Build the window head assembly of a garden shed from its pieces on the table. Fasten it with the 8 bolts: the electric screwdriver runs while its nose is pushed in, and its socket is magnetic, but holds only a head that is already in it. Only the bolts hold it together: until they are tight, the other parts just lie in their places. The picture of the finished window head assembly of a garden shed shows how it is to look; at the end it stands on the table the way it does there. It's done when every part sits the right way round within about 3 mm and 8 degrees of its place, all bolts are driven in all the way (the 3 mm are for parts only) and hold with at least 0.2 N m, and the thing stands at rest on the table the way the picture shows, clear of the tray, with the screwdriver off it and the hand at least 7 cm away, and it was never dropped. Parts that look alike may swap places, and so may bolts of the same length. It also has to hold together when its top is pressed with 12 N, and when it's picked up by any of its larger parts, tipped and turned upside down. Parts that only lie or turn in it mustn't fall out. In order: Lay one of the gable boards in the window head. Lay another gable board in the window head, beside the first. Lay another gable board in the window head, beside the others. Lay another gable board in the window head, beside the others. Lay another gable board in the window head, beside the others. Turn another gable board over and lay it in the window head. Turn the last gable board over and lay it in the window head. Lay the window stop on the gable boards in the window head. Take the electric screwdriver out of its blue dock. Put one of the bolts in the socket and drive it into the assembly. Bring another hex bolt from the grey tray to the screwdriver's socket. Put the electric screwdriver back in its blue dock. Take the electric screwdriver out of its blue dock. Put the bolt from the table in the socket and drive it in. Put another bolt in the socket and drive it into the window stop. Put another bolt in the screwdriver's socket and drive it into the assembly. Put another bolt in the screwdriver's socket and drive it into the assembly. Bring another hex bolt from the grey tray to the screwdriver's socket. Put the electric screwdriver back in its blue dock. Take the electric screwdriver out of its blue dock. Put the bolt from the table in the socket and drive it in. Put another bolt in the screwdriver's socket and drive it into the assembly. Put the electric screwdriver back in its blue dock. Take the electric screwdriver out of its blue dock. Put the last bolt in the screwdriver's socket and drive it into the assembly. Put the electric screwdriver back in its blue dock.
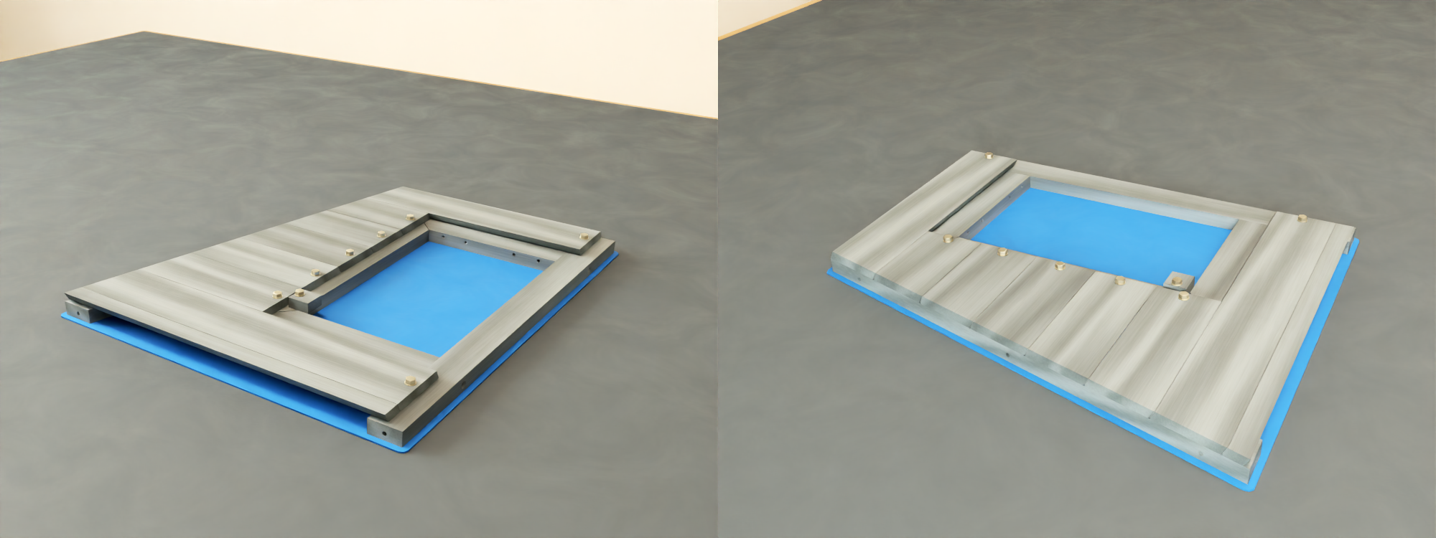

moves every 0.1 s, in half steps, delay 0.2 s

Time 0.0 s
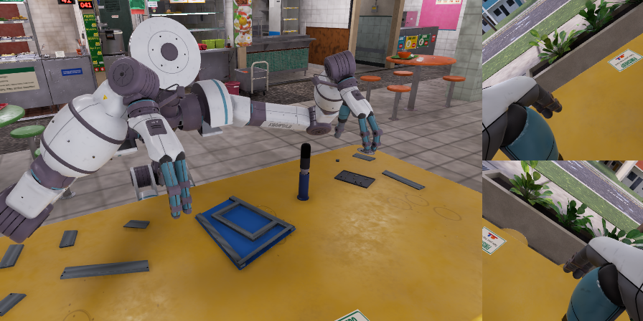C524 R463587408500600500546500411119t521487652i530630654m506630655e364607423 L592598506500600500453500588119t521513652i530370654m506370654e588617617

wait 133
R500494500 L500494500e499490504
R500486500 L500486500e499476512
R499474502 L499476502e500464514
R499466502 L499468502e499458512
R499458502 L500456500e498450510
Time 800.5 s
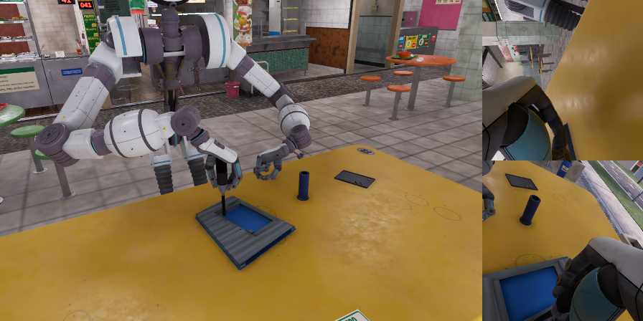C524 R484629500495600499600505493023t520531652i533572653m508577654e350596509 L522660559471555421594500466000t525450633i528434635m509445581e553607698

R516464527504466491500
R519466531505466489500
R522470537507466490500
R525470541506466492500
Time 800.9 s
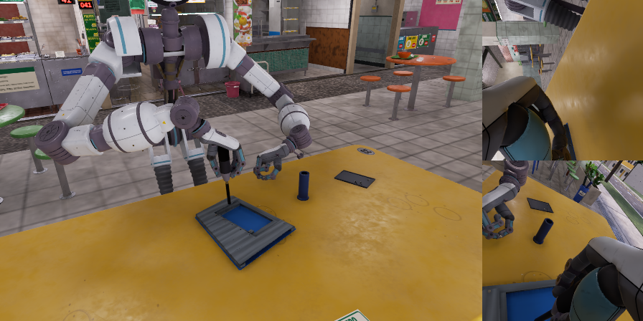C524 R488622506503600501599497517023t520531652i533572653m508577654e352594507 L522660559471555421594500466000t525450633i528434635m509445581e553607698

R529472542504466491500
R531474543505466489500
R529476547507466490500
R528478549504466491500
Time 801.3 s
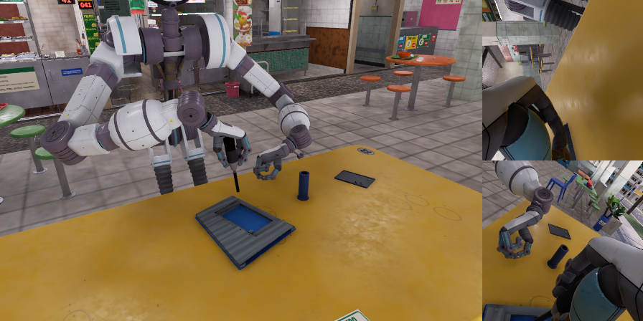C524 R495615517510599507589488544023t520531652i533572653m508577654e359595505 L522661559471555422594500466000t525450633i528434635m509445581e553607698

R529480547504466491500
R529482547507466490500
R530484545505466489500
R531490543504466491500
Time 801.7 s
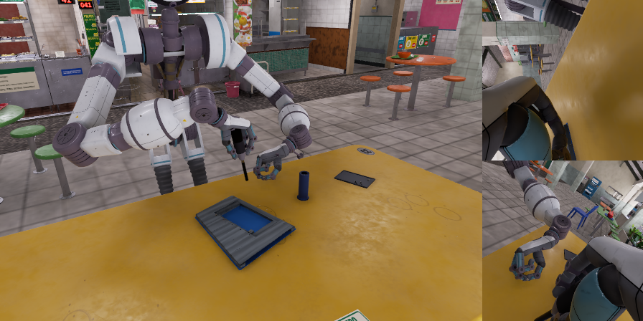C524 R501612526514598513576481563023t520531652i533572653m508577654e369597505 L522660559471555422594500466000t525450633i528434635m509445581e553607698

R528492544504466491500
R527496541504466491500
R524500538504466491500e551504504
R521504534504466491500 Lt500497498
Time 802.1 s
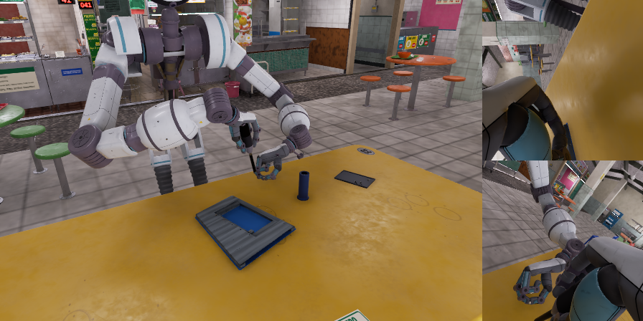C524 R507611536518596520555473579023t520531652i533572653m508577654e380599507 L522661559471555422594500466000t525450633i528434635m509445581e553607698

R520516534504468491500
R519526531503472493500
R514530522502484496500
R507524512 Li500502499
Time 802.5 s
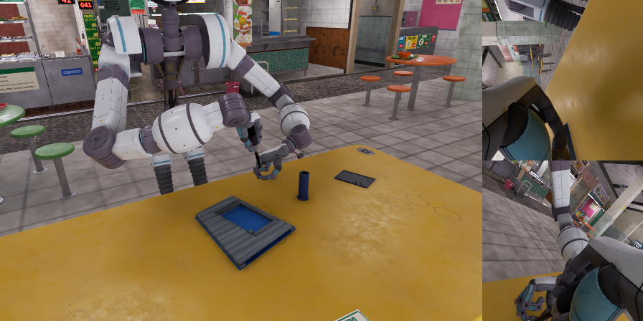C524 R512614544518594528533467589023t520531652i533572653m508577654e390601509 L522661559471555422594500466000t525450633i528434635m509445581e553607698

R503518508
R500508504
R499502502
hold
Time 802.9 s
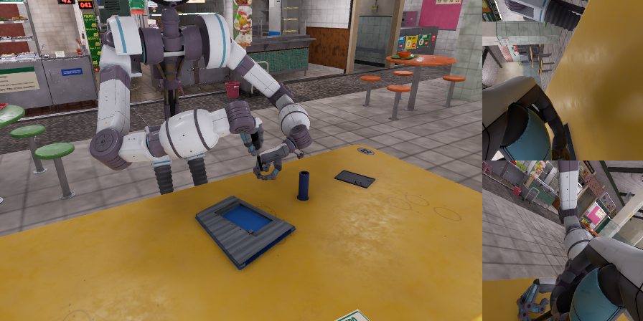C524 R513619546518594528531467589023t520531652i533572653m508577654e392603511 L522660559471555422594500466000t525450633i528434635m509445581e553607698

hold
R500498500
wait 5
R501500503
R503508504
R506516505
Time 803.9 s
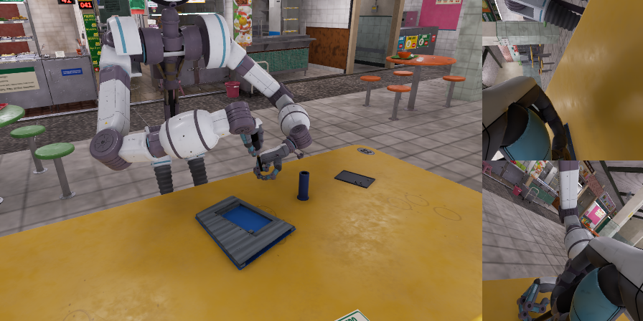C524 R513619546518594528531467589023t520531652i533572653m508577654e392604511 L522660559471555422594500466000t525450633i528434635m509445581e553607698

R507522508
R506524510
R505524509
R505520509
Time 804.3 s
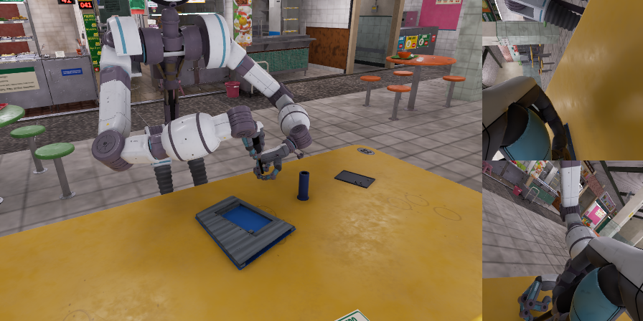C524 R514624547518594528531467589023t520531652i533571653m508577654e393606513 L522661559471555422594500466000t525450633i528434635m509445581e553607698

R504514506
R502510505
R498508504 L500498500
R496506503
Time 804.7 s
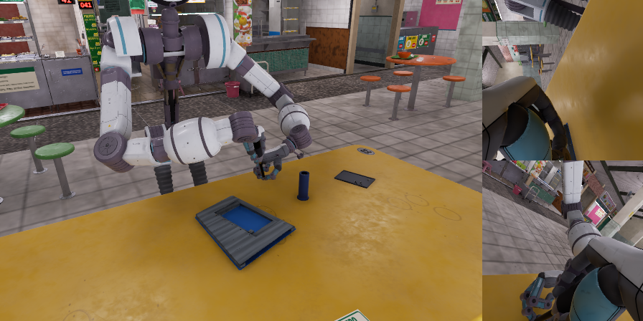C524 R515628549518594528531467589023t520531652i533571653m508577654e393607514 L522660559471555422594500466000t525450633i528434635m509445581e553607698

R498502499
R501502498
R503502499
R504502500
